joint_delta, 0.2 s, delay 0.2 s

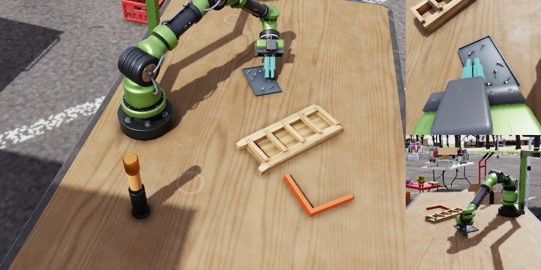R joints -62 67 -11 60 -65 113 102, 348 300 22, 18 -78 -59, -97 -23 0, 6. Camera 374 -795 888, -16 65 -74, 97 24 1

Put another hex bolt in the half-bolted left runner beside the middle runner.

R531457544535481484514498
